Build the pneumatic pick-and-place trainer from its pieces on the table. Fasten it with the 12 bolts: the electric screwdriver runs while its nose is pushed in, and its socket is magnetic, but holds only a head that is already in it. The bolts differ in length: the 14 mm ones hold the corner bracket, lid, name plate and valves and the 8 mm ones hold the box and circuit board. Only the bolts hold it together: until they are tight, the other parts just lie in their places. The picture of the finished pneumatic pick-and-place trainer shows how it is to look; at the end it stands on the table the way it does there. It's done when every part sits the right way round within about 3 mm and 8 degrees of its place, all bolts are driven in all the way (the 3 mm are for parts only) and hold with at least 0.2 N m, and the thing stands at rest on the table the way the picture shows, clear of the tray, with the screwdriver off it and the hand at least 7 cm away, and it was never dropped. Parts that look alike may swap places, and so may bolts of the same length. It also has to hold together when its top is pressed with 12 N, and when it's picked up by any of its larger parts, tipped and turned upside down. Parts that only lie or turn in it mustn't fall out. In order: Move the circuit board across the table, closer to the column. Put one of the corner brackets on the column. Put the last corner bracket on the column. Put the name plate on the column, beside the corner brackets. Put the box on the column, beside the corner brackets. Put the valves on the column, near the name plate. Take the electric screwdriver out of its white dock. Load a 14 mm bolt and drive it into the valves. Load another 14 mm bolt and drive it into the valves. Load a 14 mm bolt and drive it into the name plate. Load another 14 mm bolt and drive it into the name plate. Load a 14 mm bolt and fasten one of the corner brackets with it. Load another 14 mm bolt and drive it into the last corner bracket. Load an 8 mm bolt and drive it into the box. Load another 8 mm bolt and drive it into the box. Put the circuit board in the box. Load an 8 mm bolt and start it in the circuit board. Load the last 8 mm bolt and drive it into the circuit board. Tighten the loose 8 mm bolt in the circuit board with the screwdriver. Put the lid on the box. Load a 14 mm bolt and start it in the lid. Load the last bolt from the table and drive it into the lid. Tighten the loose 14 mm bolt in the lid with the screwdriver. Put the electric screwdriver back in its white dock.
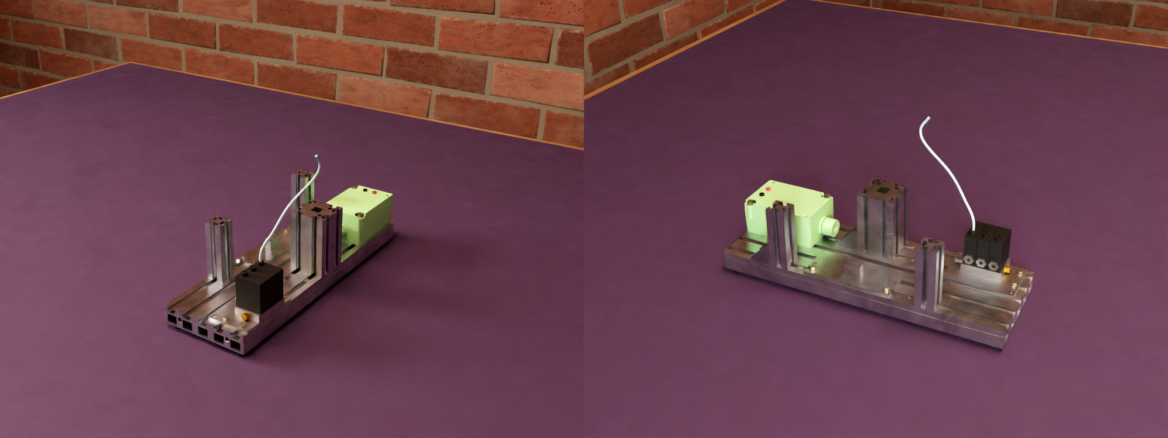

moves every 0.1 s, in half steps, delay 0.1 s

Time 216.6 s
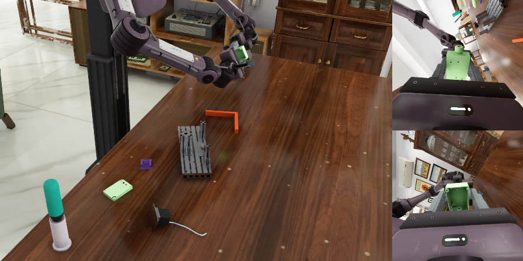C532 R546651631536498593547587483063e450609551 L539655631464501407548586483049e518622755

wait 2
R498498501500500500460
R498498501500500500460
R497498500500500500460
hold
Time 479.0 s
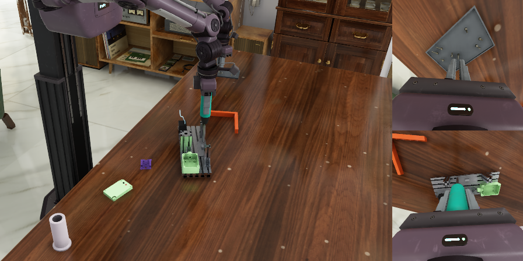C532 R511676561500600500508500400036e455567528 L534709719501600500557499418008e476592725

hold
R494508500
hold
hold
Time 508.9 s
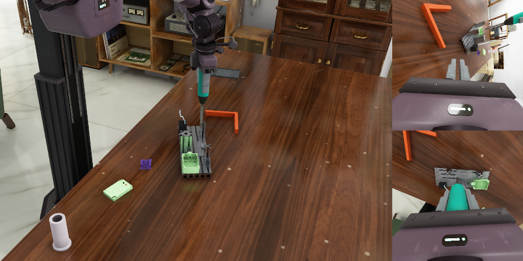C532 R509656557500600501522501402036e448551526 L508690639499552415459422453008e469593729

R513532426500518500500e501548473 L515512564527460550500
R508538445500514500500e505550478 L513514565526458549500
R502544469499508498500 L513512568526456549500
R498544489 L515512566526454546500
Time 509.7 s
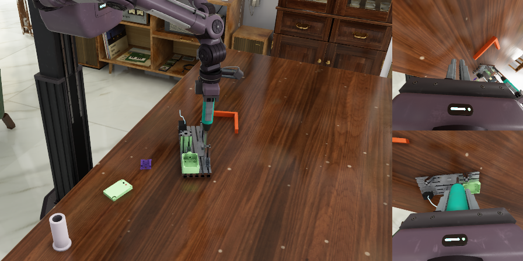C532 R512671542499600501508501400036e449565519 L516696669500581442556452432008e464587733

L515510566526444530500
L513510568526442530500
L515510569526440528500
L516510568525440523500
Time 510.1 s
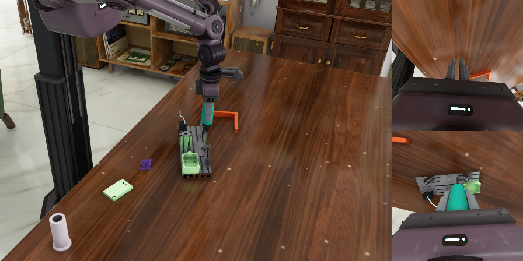C532 R512671541500600501508501400036e449565519 L520699685501591459589481459008e464586733

L515510566525440520500
L513508565526438518500
L515508566526436515500
L516508568526436512500
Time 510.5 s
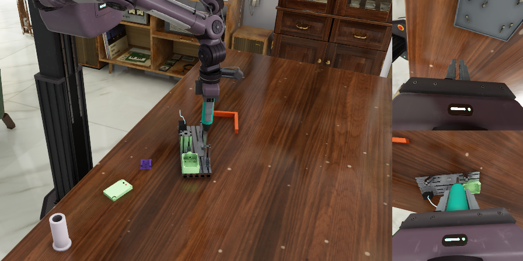C532 R512671542500600501508501400036e449565519 L524701700501598478600500503008e466587732

L518510567525438508500
L514512559524444503500e522508486
L509516548518456503500
L508518530511470501500
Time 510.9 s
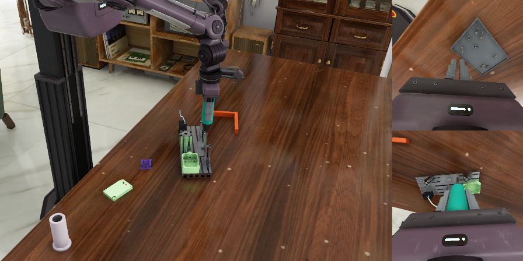C532 R512671542500600501508501400036e449565519 L528704714501600497588500547008e468589730

L500522516508484501500
L498518504
L497510500
hold
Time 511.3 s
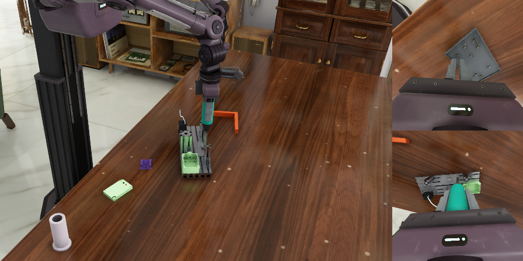C532 R512671542499600501508501400036e449565519 L529709718501600501583499556008e471591728

hold
L496496498
hold
hold
hold
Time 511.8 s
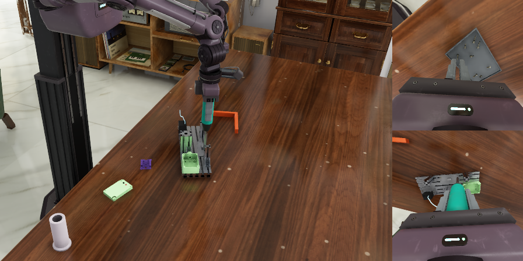C532 R512671542500600501508501400036e449565519 L529709717501600501583499556008e471591728

hold
hold
hold
hold
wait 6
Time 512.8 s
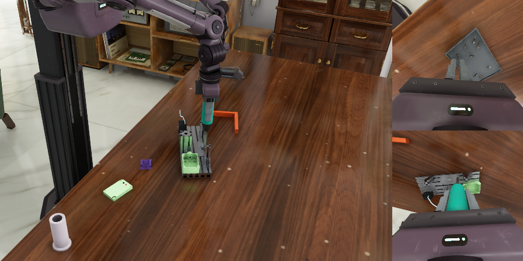C532 R512671542500600501508501400036e449565519 L529709717501600501583499556008e471591728

hold
hold
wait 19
R499498498
R503502497
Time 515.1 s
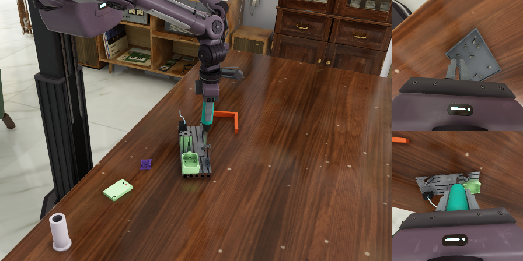C532 R512671542500600501508501400036e449565519 L529709717501600501583499556008e471591728

R503504497
R500502497
R499500498
R499500498
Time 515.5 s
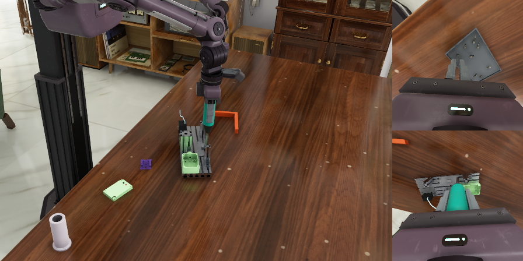C532 R513672541499600501508501400036e450566520 L529709717501600501583499556008e471591728

R496502498e503516500
R496504498
hold
hold
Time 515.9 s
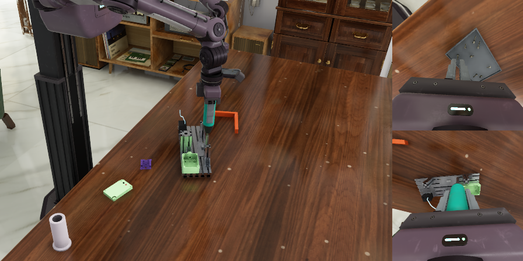C532 R513673541500600501508501400036e450568519 L529709717501600501583499556008e471592728

R496504498e503514500
hold
hold
hold
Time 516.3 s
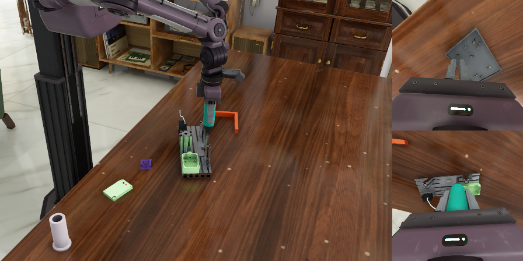C532 R513673541499600501508501400036e450569519 L529709717501600501583499556008e471592728

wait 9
R492500499
R490500501
hold
hold
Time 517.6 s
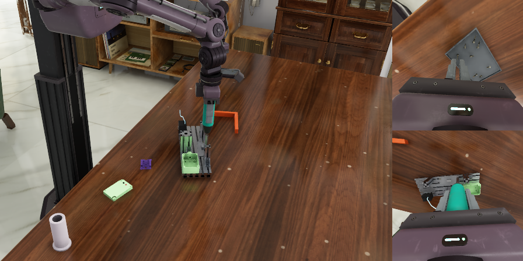C532 R513673541500600501509501400036e449569518 L529709717501600501583499556008e471592728

R496496495
R496494495
R499494496
R500496497
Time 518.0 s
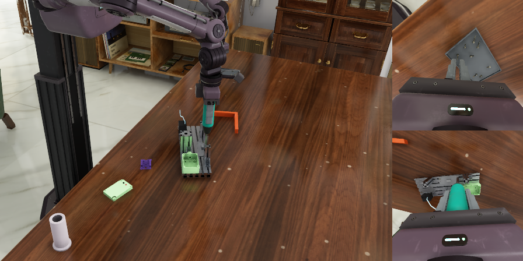C532 R513673541500600501509501400036e449569518 L529709717501600501583499556008e471592728

R500496500
R500496503
R498496504
R494496502
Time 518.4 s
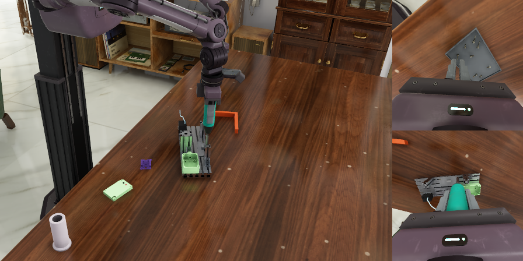C532 R513673541499600501508501400036e450569519 L529709717501600501583499556008e471592728

R491496502
R492496499
R492496497
R493498495
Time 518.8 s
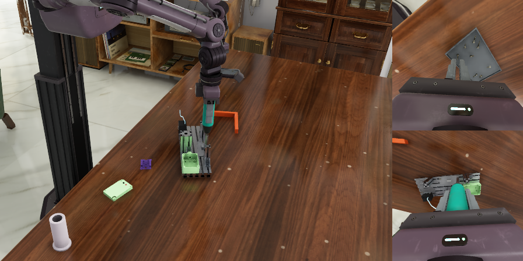C532 R513673541500600501508501400036e449569518 L529709717501600501583499556008e471592728

R498498494
R500498494
R502496499
R501496502
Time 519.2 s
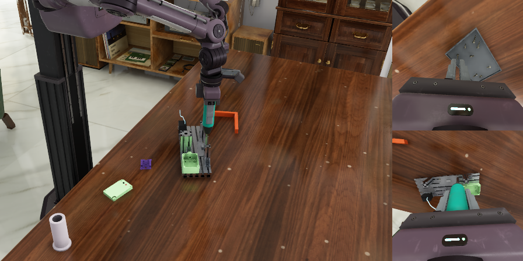C532 R513673541500600501508501400036e449569518 L529709717501600501583499556008e471592728

R500496503
R498496504
R495496504
R494496502
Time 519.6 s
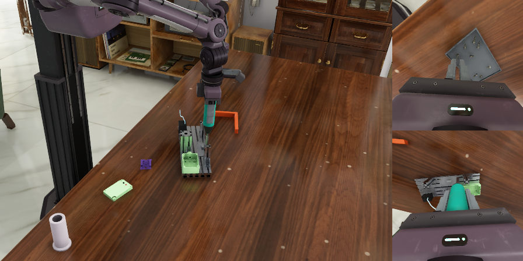C532 R513673542499600500508501400036e450569519 L529709717501600501583499556008e471592728

R494498500
R496498495
R496498495
hold
